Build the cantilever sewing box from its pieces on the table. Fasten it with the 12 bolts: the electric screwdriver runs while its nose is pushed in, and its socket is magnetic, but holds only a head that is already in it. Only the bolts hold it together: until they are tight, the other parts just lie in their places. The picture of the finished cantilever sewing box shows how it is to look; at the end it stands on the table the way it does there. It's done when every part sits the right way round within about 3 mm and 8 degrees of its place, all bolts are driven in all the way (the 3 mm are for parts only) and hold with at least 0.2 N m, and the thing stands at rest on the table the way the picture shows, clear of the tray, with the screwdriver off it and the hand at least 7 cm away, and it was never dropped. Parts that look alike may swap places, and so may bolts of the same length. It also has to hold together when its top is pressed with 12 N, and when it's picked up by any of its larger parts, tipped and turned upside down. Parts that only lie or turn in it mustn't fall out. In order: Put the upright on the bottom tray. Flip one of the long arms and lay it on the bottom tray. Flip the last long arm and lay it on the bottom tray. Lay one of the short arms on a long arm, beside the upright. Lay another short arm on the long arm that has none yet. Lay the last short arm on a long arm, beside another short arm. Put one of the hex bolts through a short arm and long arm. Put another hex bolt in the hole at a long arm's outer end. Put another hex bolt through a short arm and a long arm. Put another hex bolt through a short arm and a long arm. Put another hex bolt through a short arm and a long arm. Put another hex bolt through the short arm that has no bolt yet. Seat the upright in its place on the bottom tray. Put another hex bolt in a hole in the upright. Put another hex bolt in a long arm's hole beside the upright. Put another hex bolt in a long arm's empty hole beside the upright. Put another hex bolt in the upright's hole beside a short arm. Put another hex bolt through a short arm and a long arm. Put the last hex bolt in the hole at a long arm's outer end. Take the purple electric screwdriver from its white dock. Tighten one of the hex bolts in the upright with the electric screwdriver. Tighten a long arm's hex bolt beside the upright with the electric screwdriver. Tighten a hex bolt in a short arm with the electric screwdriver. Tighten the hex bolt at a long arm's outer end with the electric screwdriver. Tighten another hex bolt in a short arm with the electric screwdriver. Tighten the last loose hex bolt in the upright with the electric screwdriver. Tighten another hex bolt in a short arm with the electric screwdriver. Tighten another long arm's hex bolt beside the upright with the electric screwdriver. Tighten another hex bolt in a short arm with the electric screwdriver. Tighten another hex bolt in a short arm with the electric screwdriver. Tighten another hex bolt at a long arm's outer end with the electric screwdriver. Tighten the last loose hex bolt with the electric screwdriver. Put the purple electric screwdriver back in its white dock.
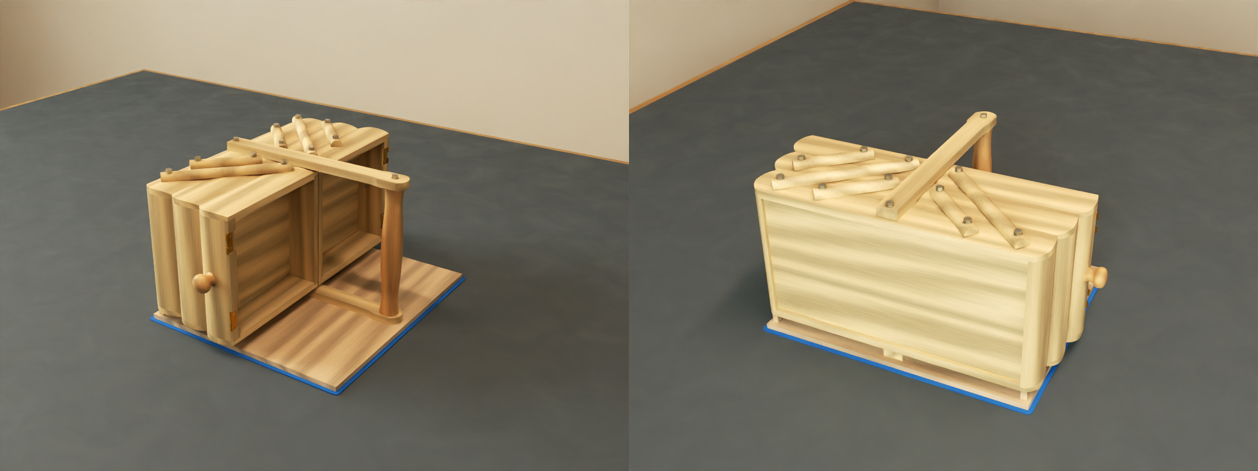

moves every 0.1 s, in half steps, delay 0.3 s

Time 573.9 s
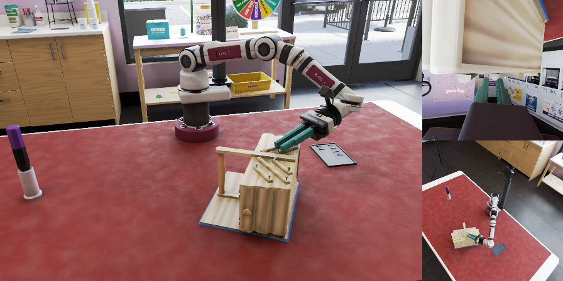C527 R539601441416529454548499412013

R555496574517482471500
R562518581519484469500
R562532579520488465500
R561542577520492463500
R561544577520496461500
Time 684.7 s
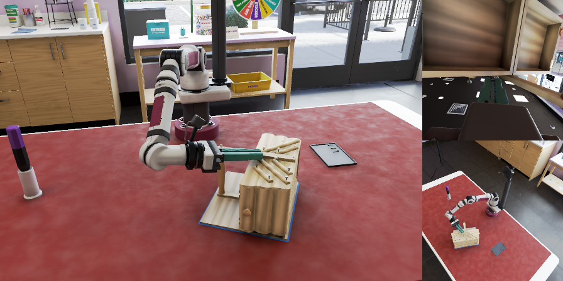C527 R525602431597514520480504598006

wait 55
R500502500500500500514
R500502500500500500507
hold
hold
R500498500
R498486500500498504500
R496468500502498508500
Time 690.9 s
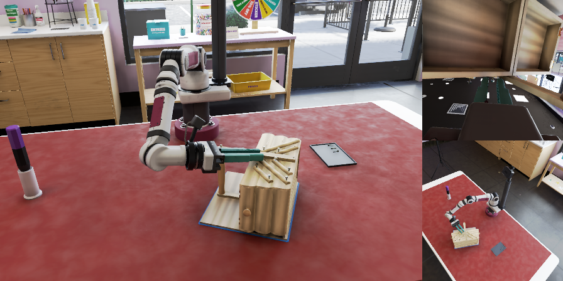C527 R525603431597514520479504598013

R508450510505494516500
R529440527509488528500
R552454546518482539500
R569478563524478545500
R579502571524476549500
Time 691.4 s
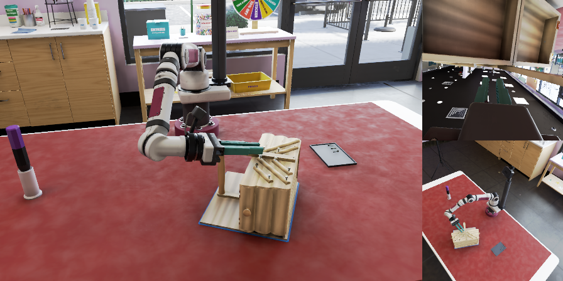C527 R526597431596519522478501597013

R583518574522476551500
R583526574518478551500
R579528573512478552500
R575528571506480550500
R575526569500482550500
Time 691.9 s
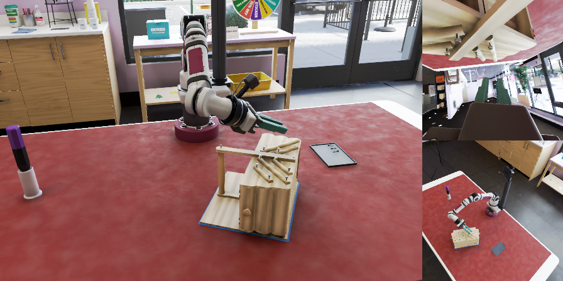C527 R544593447576549544466472590013

R577526569494486548500
R577528569490486544500
R575528571486488541500
R575526571482490537500
R575524571477492533500
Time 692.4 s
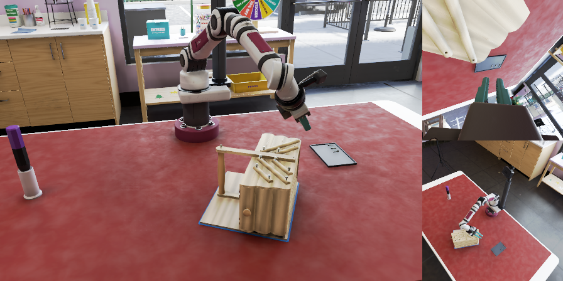C527 R565600466539574555470453583013

R573526569475492531500
R573528565471494527500
R573530561469498523500
R569542557469500519500
R564556555469502517500
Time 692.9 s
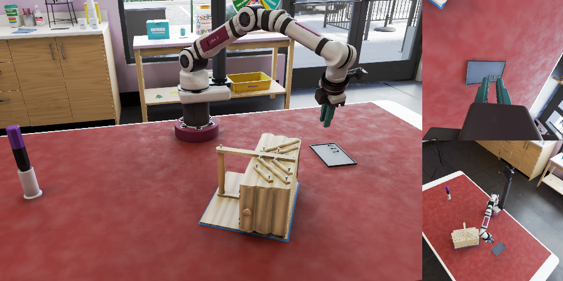C527 R584607484506590543477459588013

R552574546469506517500
R540588536467510515500
R527588523471512513500
R516580509476512509500
R506562502484508507500
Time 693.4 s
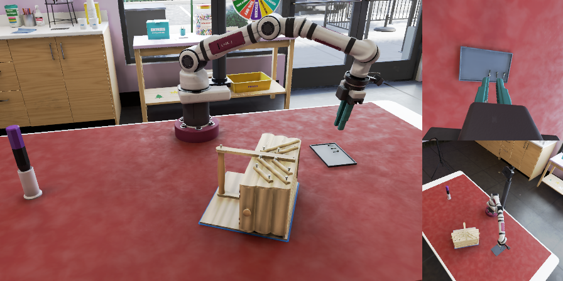C527 R601619500487598516483482597013

R502542498490504502500
R500526498496502500500
R500516496
R498508496
hold
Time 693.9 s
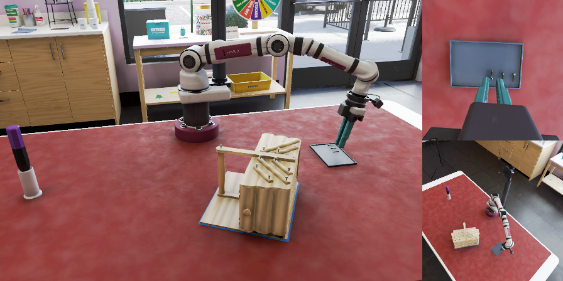C527 R605637503479598499492499600013

R500500500
hold
hold
hold
hold
hold
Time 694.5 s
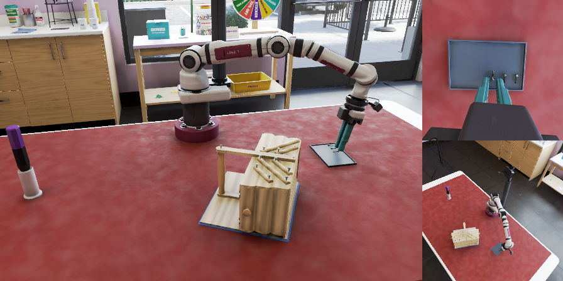C527 R605639503479598499492500600013

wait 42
R500502500
R500506500
R500510500500502500500
R500508498
R498506498
R498506500
R500504500500500500487
hold
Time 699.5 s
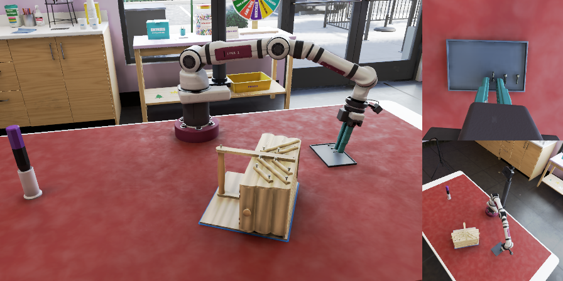C527 R605641503479598499493500600013

hold
hold
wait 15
R500496500502500500500
R500480500506498498500
R496460496510496496500
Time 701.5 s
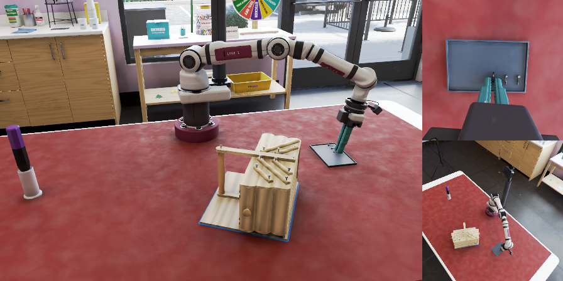C527 R605642503479598499493500600006

R487438487520494489500
R477426471529494485500
R464428454535494482500
R453436438537498478500
R445446430535500474500
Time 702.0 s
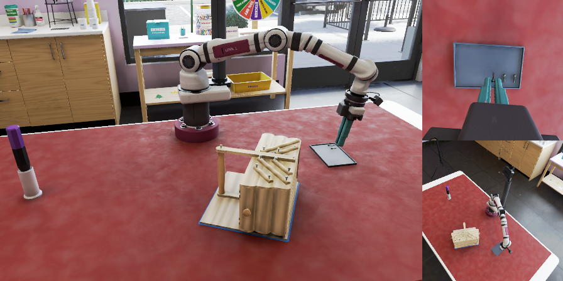C527 R603632501485599508490490599006

R441456427531502471500
R441462425529504469500
R441464423524506465500
R439464423520508459500
R434462421516508455500
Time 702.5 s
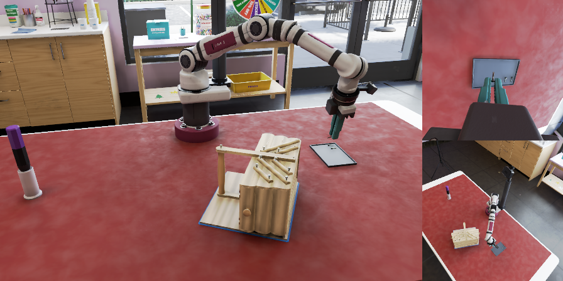C527 R590618483507593537483464592006

R434462421510510454500
R434464421504510452500
R435466423498512450500
R434466421494514448500
R436464421488516448500
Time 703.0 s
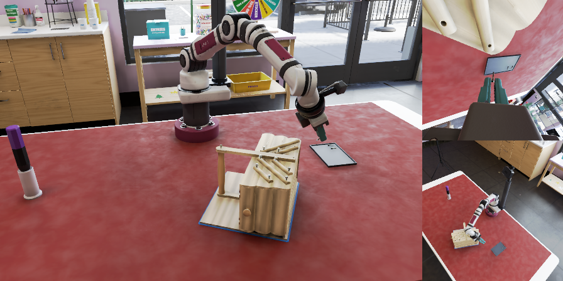C527 R573608462544576548474459588006

R438466421482518449500
R440466421476518451500
R443468426474518455500
R451482440476516465500
R464496458483514475500
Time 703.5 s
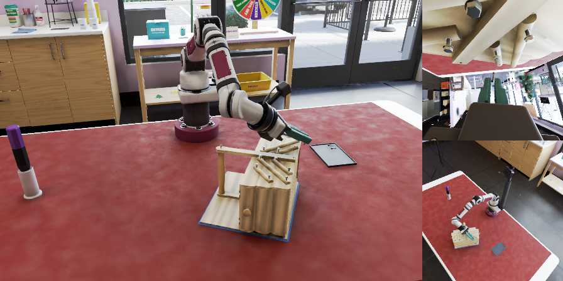C527 R556598441580550533472482594006

R481510477491508486500
R494518492
R500516500
R502514502500500500500
R500510502
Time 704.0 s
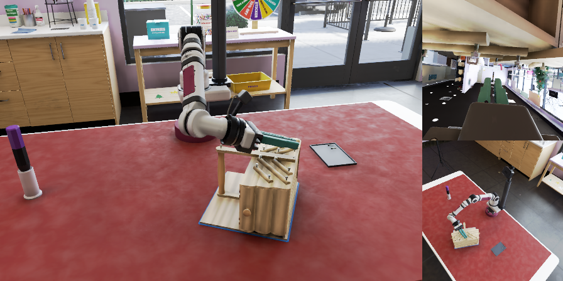C527 R546596430593533518480502598006

R500506502
hold
hold
hold
hold
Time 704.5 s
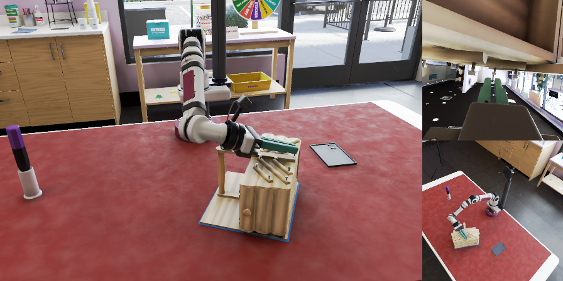C527 R546599430593533518480502598006

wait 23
R500502500
R498504498500502498500
R498506498
hold
R500504500
R500504500
R500506500
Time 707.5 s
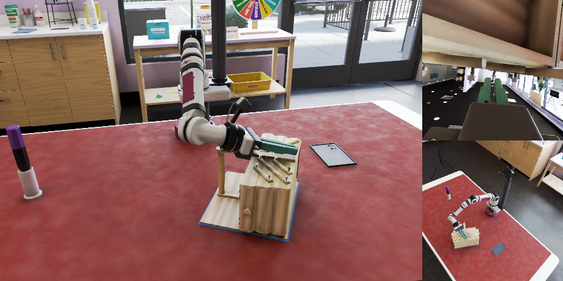C527 R546600430593532517481502598006

R500506500
R500506500
R500506500
R500506500
R500504500
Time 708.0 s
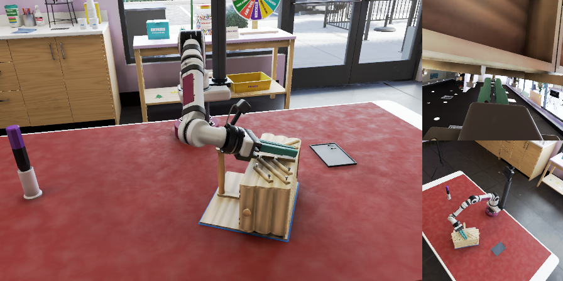C527 R546601430593532517481502598006

R500504500
hold
R500502500
R500502500
hold
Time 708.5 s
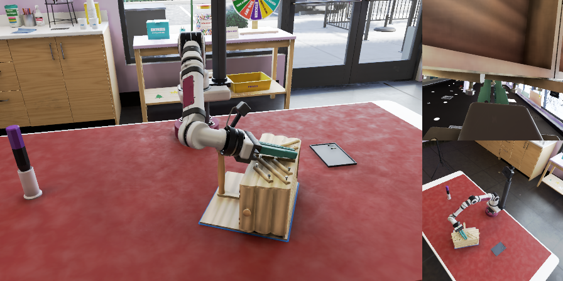C527 R546602430593532517481502598006

hold
hold
hold
hold
hold
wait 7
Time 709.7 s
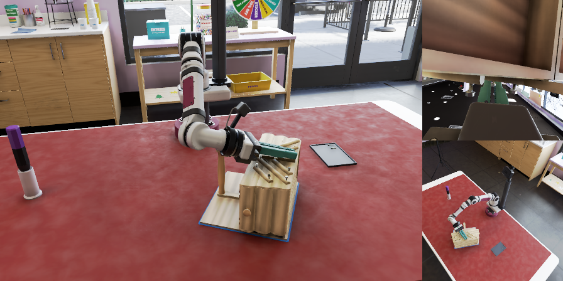C527 R546602430593532517481502598006

hold
hold
hold
hold
hold
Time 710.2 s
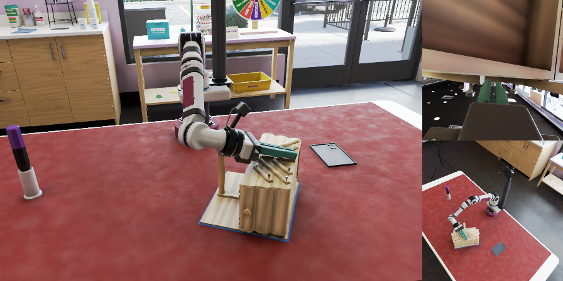C527 R546602430593532517481502598006

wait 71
R500502500500500500514
R500502500500500500507
hold
hold
R500496500498500502500
R498480500494498502500
R498462504484494505500
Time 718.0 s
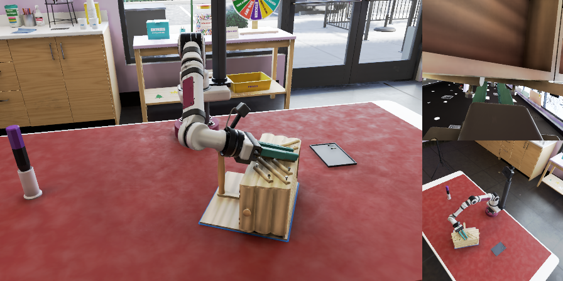C527 R546603430593532517481502598015

R507452514470486511500
R519452529461476518500
R534472551457464520500
R545494566457458520500
R549510572459454520500
